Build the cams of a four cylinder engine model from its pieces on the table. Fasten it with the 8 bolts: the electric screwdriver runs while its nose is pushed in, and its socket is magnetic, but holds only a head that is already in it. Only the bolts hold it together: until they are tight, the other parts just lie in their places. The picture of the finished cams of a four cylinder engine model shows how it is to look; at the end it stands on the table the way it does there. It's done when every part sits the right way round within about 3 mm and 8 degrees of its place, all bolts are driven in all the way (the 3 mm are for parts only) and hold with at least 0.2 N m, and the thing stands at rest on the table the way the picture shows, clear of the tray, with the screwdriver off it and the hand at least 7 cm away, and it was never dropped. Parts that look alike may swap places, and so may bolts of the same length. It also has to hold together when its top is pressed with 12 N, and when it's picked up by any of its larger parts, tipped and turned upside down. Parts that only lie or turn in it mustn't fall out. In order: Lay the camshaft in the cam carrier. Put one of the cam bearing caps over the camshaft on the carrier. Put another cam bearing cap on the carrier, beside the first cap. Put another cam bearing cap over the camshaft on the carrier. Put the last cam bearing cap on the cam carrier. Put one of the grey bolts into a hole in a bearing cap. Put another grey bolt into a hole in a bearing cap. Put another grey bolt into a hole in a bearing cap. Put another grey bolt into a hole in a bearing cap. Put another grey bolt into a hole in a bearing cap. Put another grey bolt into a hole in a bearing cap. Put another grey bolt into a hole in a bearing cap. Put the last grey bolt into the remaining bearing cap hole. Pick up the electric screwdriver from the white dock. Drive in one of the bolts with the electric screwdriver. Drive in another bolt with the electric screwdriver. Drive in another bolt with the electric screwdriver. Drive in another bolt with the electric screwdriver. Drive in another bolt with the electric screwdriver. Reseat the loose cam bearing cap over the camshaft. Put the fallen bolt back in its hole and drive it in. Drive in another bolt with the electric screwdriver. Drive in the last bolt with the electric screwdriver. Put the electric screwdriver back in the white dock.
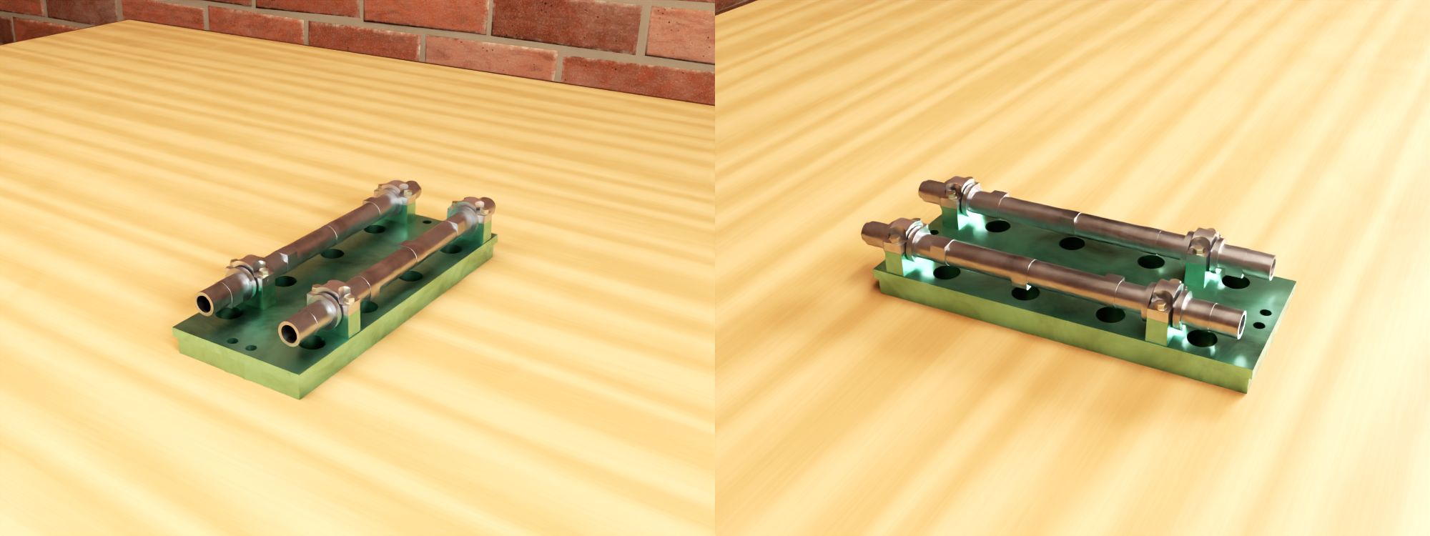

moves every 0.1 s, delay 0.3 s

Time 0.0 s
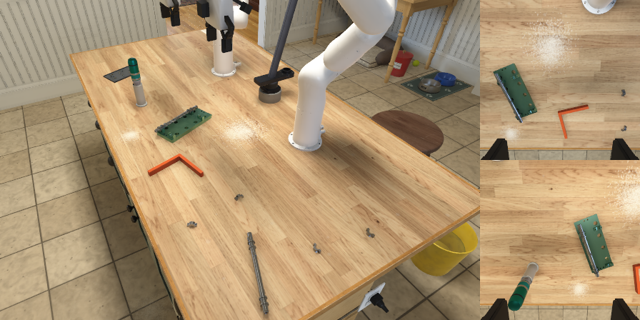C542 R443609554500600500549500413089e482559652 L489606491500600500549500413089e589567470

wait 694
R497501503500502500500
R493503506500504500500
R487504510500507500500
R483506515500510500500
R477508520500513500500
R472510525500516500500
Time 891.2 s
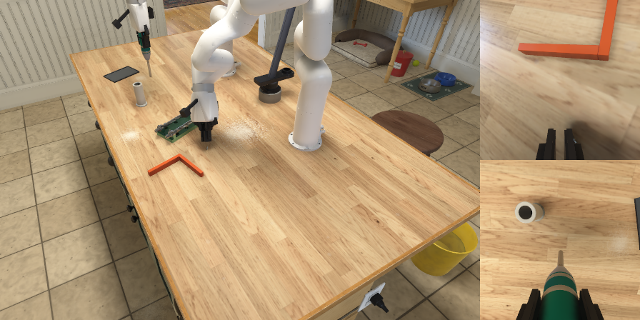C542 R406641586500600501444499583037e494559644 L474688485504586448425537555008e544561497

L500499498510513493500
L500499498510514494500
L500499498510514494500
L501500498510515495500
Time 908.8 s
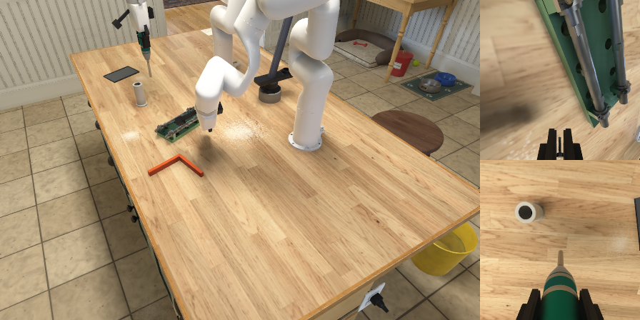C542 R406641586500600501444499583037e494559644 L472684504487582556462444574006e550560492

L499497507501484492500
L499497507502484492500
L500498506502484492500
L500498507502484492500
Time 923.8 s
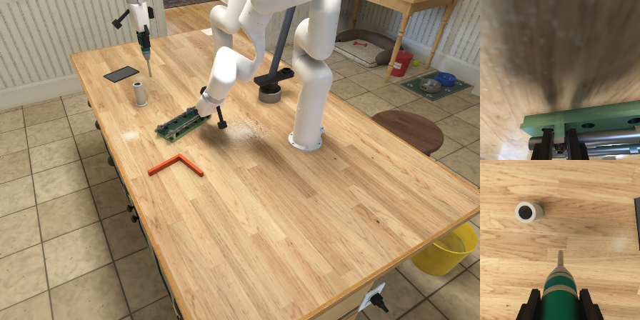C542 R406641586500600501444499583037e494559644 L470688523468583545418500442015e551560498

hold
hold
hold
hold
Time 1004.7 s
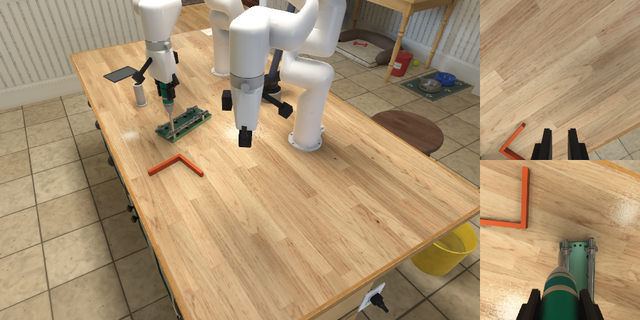C542 R443648494501600500424501565037e463574599 L507635414499600500490500400015e567559502

hold
hold
hold
hold
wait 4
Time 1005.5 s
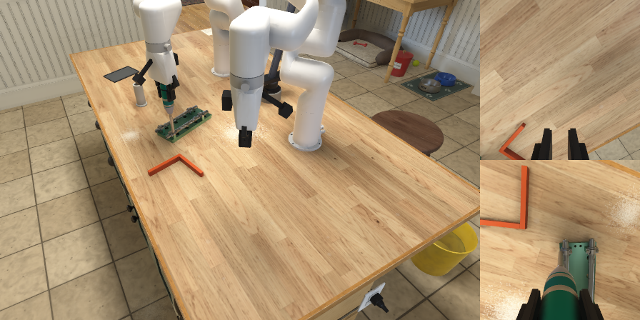C542 R443649494501600500424501565037e463574599 L507635414499600500490500400015e567559502

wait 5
R501500500
R500501501
R500502501
R500502501
R500503502
R500504503
R500506503500500500500
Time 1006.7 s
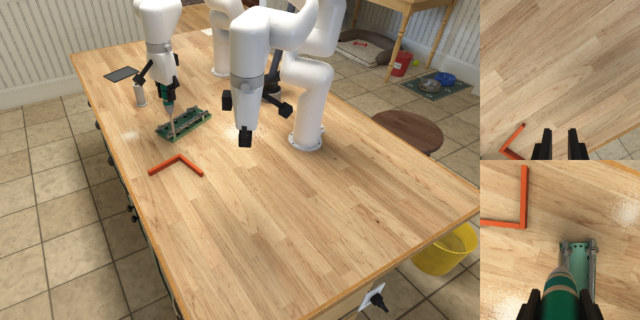C542 R443650494501600500424501565037e463574599 L507635414499600500490500400015e567559502

R500507503
hold
R500505502
R500506502
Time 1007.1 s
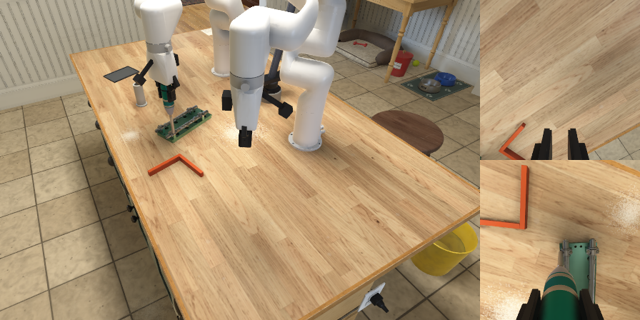C542 R443650495501600498424501565037e463574600 L507635414499600500490500400015e567559502

R500506502
R500507501
hold
hold
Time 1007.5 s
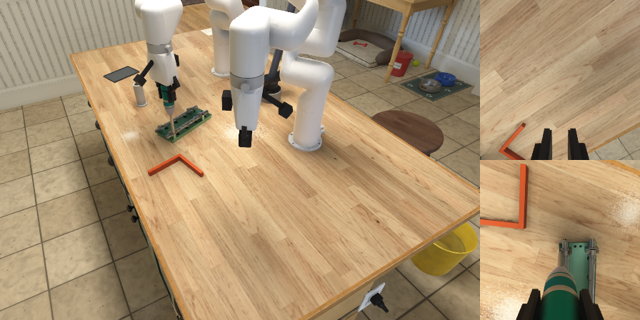C542 R443651495500600499424501565037e463573600 L507635414499600500490500400015e567559502

hold
hold
hold
R500507502
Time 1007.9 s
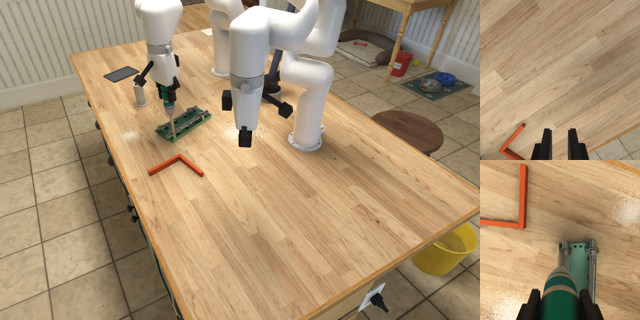C542 R443651495500600499424501565037e463574600 L507635414499600500490500400015e567559502

hold
hold
hold
hold
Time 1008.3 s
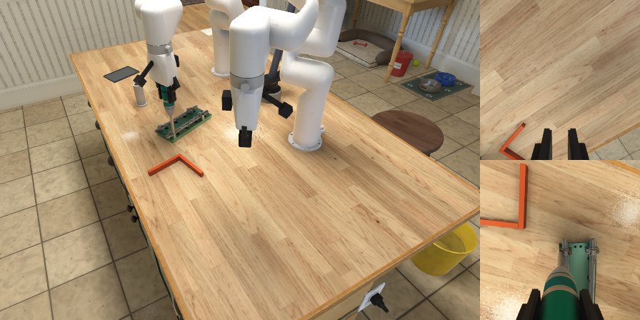C542 R443652495500600499424501565037e463573600 L507635414499600500490500400015e567559502

hold
hold
hold
R500507501
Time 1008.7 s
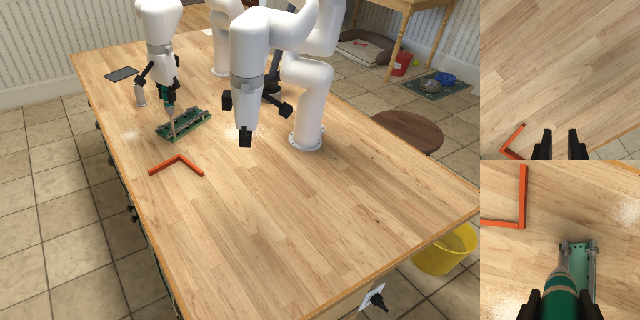C542 R443652495500600499424501565037e463573600 L507635414499600500490500400015e567559502

hold
hold
hold
hold
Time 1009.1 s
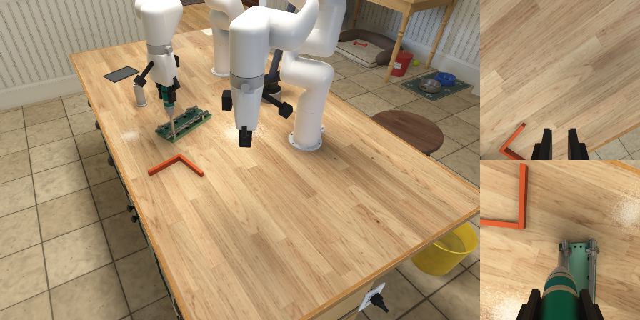C542 R443652495500600499424501565037e463574600 L507635414499600500490500400015e567559502

R500507502
hold
hold
hold
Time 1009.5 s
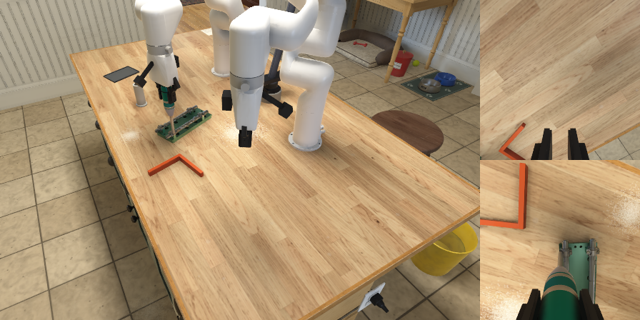C542 R443652495500600499424501565037e463574600 L507635414499600500490500400015e567559502

hold
hold
R500507501
hold
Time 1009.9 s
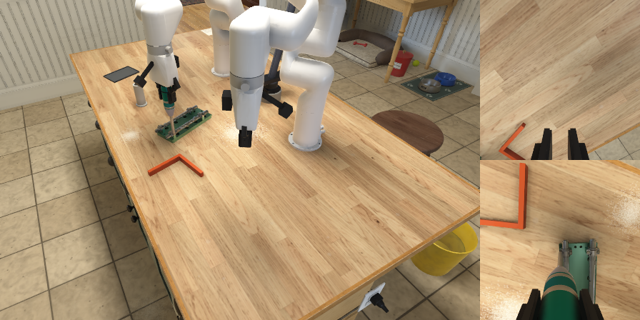C542 R443652495500600499424501565037e463573600 L507635414499600500490500400015e567559502

R500507502
hold
hold
hold
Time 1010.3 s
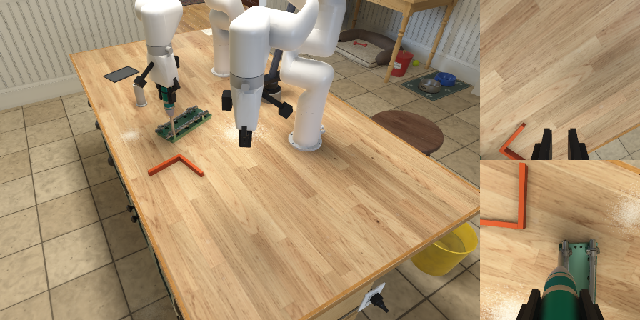C542 R443652495500600499424501565037e463574600 L507635414499600500490500400015e567559502

R500507501
hold
hold
R501507502
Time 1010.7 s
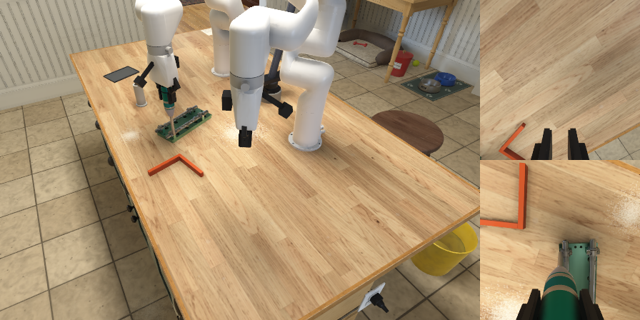C542 R443652495500600499424501565037e463573600 L507635414499600500490500400015e567559502

hold
R500507501
hold
hold
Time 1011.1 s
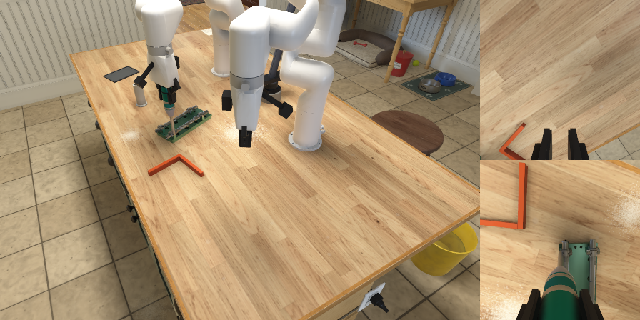C542 R443653495500600499424501565037e463574600 L507635414499600500490500400015e567559502

hold
R500507502
hold
hold
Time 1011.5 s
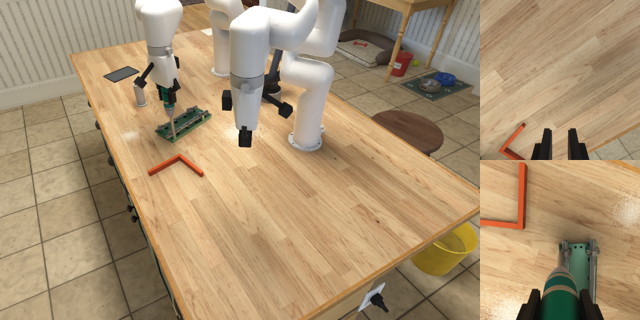C542 R443653495500600499424501565037e463574600 L507635414499600500490500400015e567559502

hold
hold
R500507501
hold
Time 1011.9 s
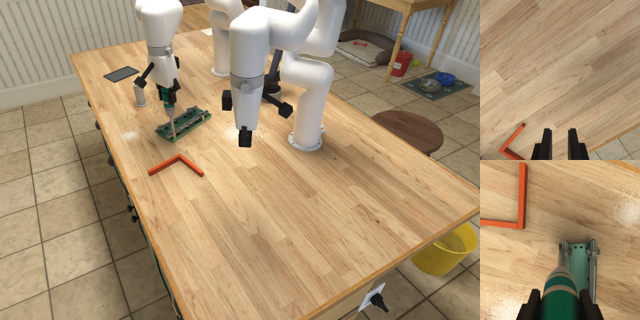C542 R443653495500600499423501564037e463574600 L507635414499600500490500400015e567559502

hold
hold
hold
hold
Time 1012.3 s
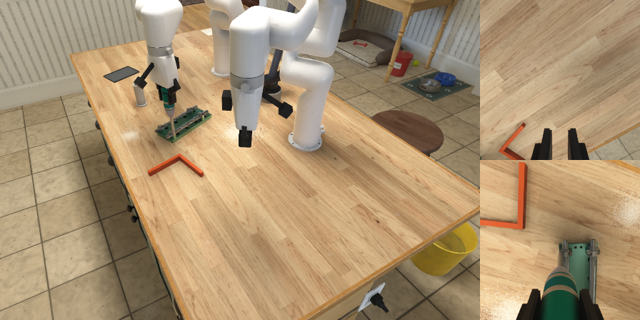C542 R443653495500600499424501565037e463574600 L507635414499600500490500400015e567559502

hold
hold
hold
hold
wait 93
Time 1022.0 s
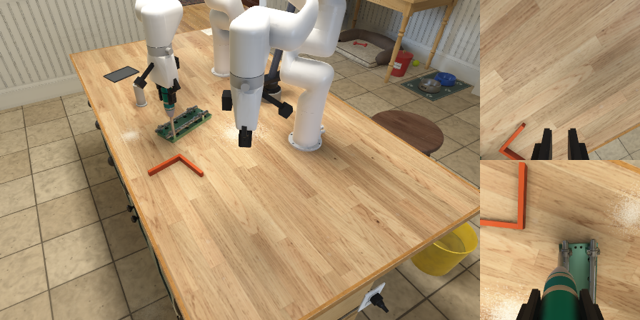C542 R443653495500600499424501565037e463574600 L507635414499600500490500400015e567559502

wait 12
R500505501
R501503501
R501501500
R501500499
R500499499
R500498499
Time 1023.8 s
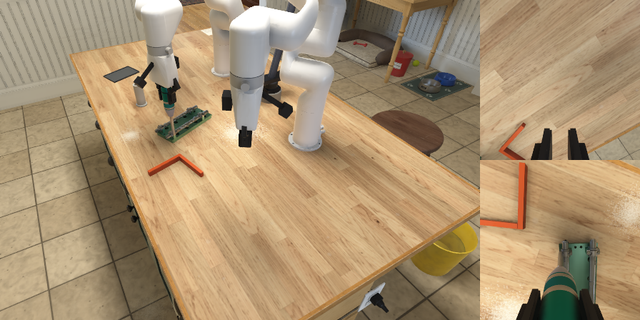C542 R443652495500600499424501565037e463574600 L507635414499600500490500400015e567559502

R500498499
R500497499
R500496499
R500494499
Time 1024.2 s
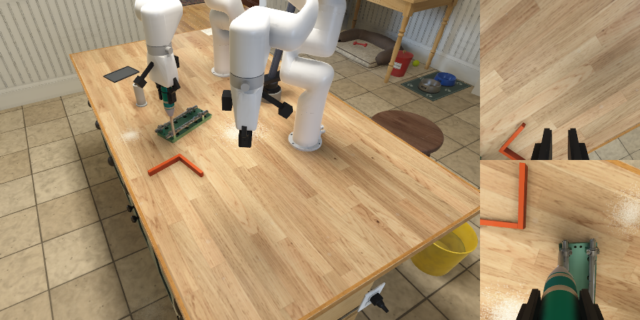C542 R443652495500600500424501565037e463574599 L507635414499600500490500400015e567559502

R500493499
R500491500
R499490500
R500489500
R499489500
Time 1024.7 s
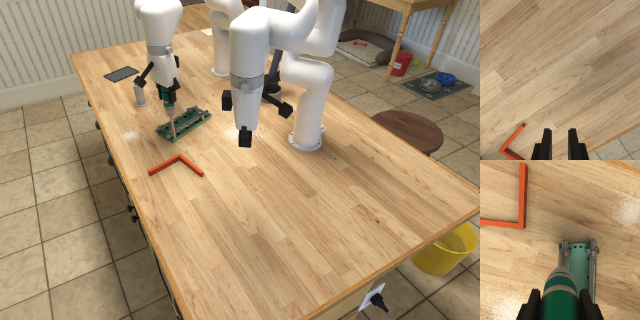C542 R443652495501600500424501565037e463574599 L507635414499600500490500400015e567559502

R500488500
R499487501
R496484504499502500500
R492485511500503500500
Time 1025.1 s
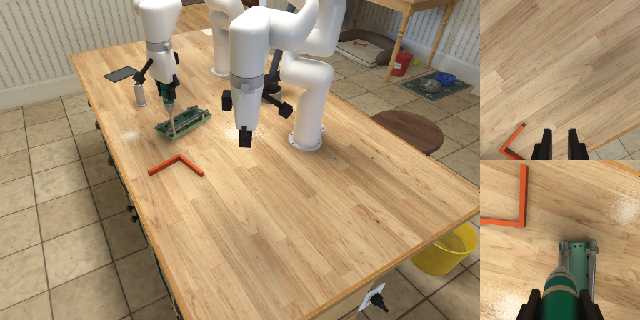C542 R443649495501600500424500565037e463574599 L507635414499600500490500400015e567559502

R487488519501504500500
R483485525500506500500
R477486532500508500500
R474489536500509500500
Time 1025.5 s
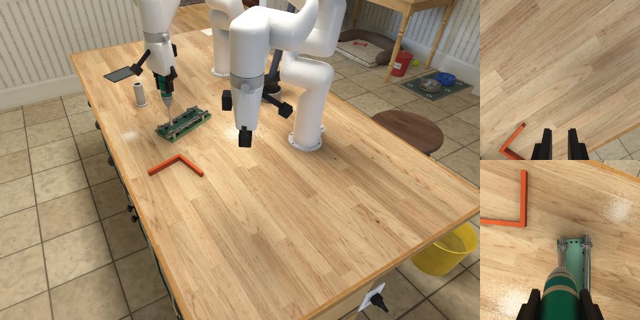C542 R441643498500600499426501567037e464572602 L507635414499600500490500400015e567559502

R473490539501509500500
R474489539500509499500
R473492540500510499500
R472492539500510500500
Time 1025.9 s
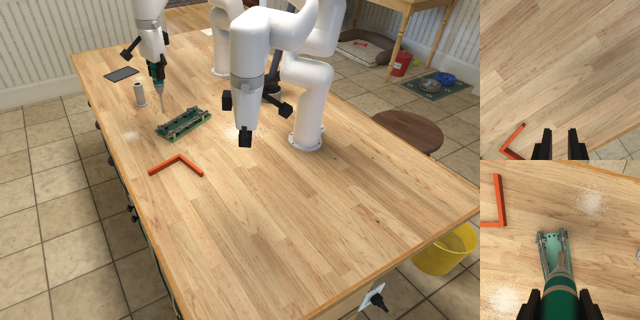C542 R432637511500600499434501575037e467566612 L507635414499600500490500400015e567559502

R474491538501509500500
R473490539501509500500
R471491540501510500500
R473491539500509500500
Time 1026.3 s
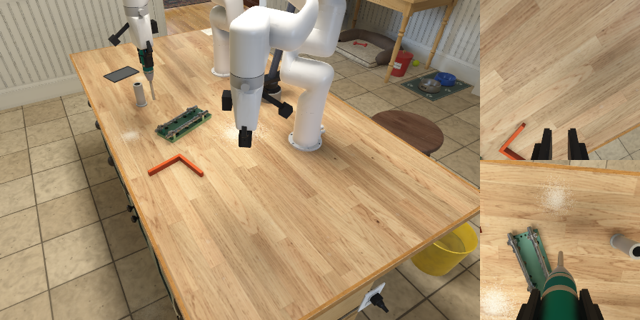C542 R422634526500600498444502583037e472561622 L507635414499600500490500400015e567559502

R473491538500509500500
R474493536500509500500
R479498531500508500500
R484502524500506500500
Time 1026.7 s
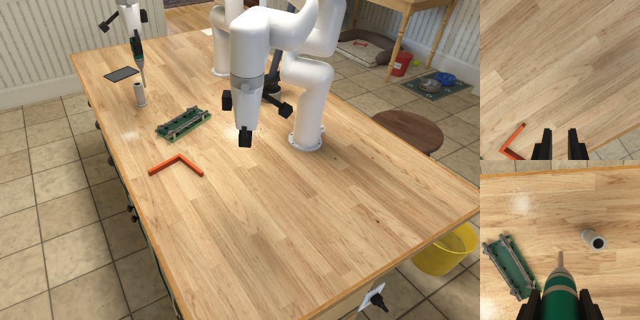C542 R409630546500600499457501590037e476560629 L507635414499600500490500400015e567559502

R489505516501503500500
R493506510501502500500
R496506505
R498504502
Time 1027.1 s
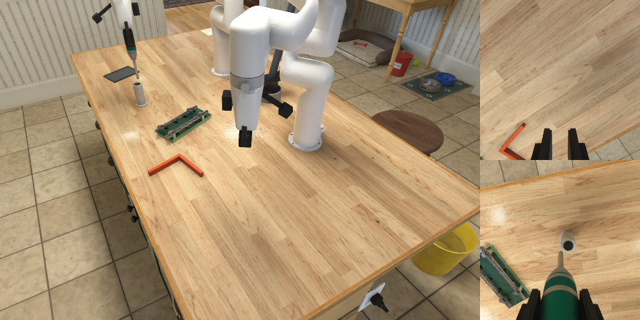C542 R400629559500600499468501595037e478559632 L507635414499600500490500400015e567559502

hold
hold
hold
hold
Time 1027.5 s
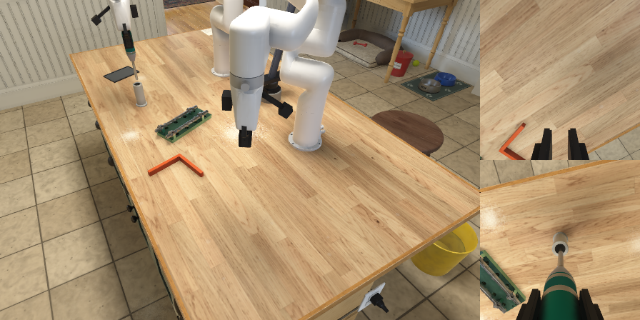C542 R398632562500600499470501595037e478559633 L507635414499600500490500400015e567559502

hold
R500499500
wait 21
R500500500
R500502499
R499506499
R499511499
R499517499
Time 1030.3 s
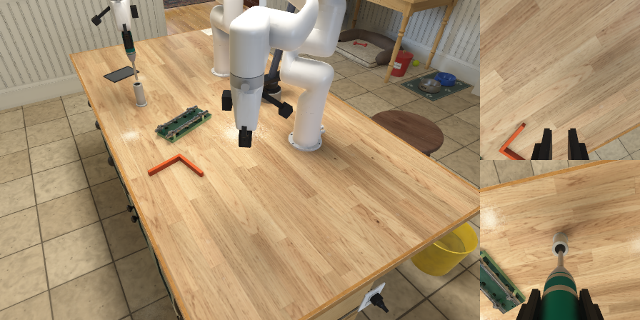C542 R398632562500600499470501595037e478559633 L507635414499600500490500400015e567559502

R499522499
R499525499
R500528500
R500528500
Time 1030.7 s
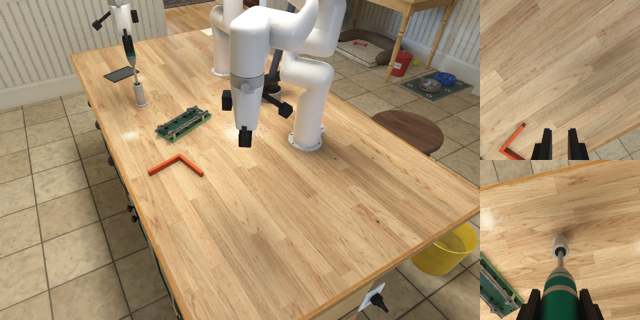C542 R397637562500600500470501595037e477559632 L507635414499600500490500400015e567559502

R500526499
R500522499
R500518500
R499511500
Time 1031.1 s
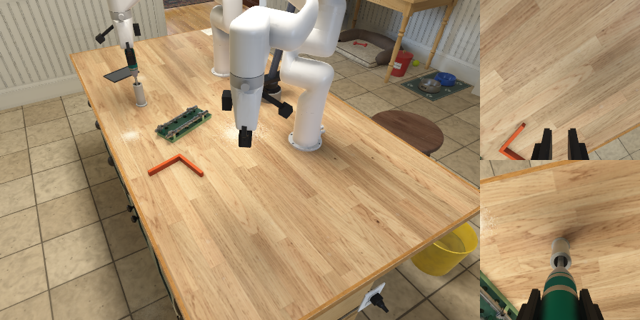C542 R397650561500600500470500595037e474560630 L507635414499600500490500400015e567559502

R500509501
R501507501
R501508501
R501509501500500500521
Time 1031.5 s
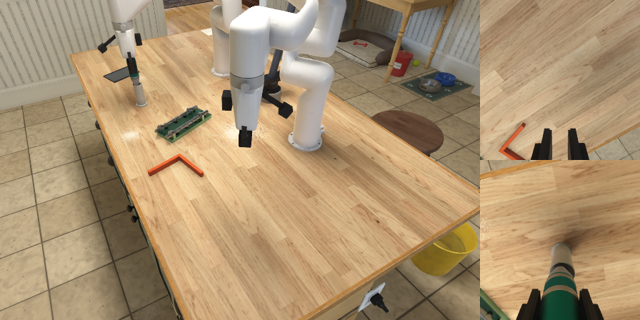C542 R397657561500600499470501595037e472560629 L507635414499600500490500400015e567559502

hold
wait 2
R499499500
hold
hold
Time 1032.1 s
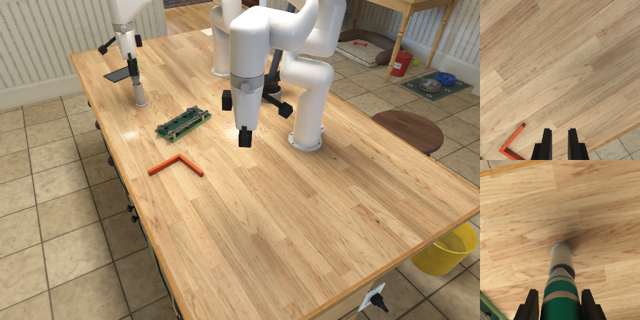C542 R397660561501600500470500595045e471561628 L507635414499600500490500400015e567559502

R500500500
hold
hold
hold
hold
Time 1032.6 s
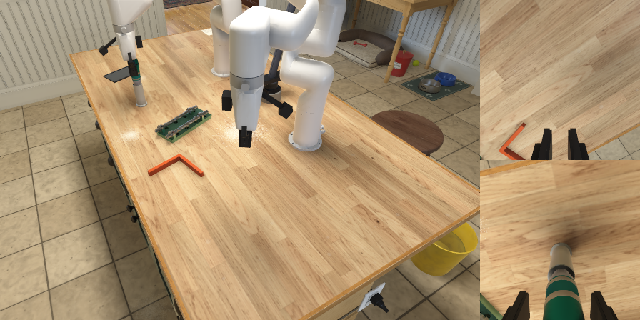C542 R397660561500600499470501595058e471560628 L507635414499600500490500400015e567559502

hold
R500498500
R500495500
R500490500
R500484500
R499477500
R500473500
R500473500
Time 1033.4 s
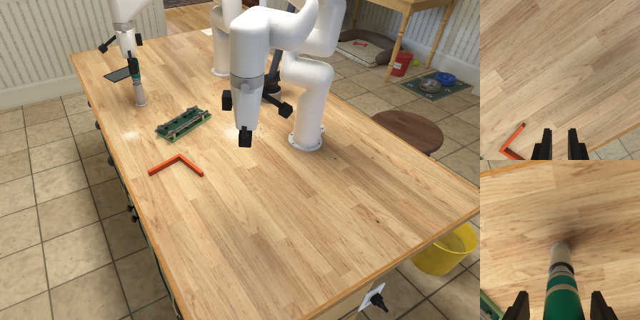C542 R397657561500600499470501595058e472560629 L507635414499600500490500400015e567559502

R500475500
R500481500
R500487500
R500493500
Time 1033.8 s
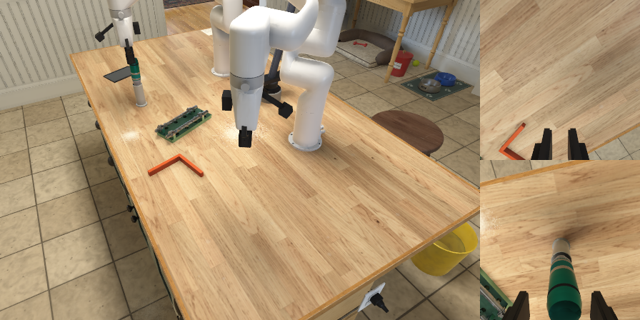C542 R397645561500600499470501595058e475559631 L507635414499600500490500400015e567559502

R500497500
hold
hold
hold
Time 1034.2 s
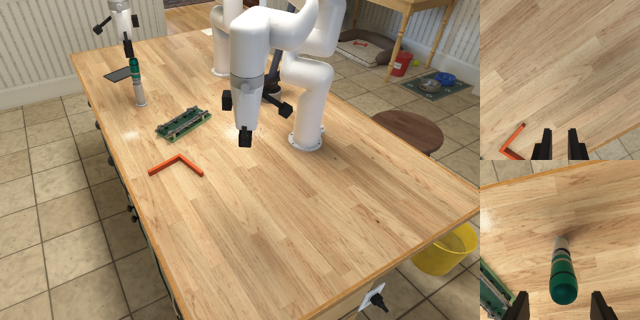C542 R397640561500600499470501595058e476559631 L507635414499600500490500400015e567559502

hold
hold
hold
hold
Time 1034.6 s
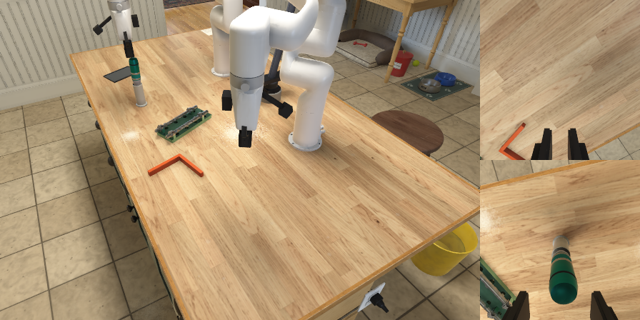C542 R397640561500600499470501595058e476559631 L507635414499600500490500400015e567559502

hold
hold
hold
hold
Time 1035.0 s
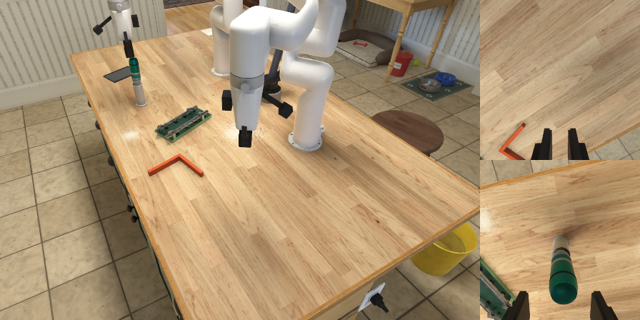C542 R397640561500600499470501595058e476559631 L507635414499600500490500400015e567559502

done
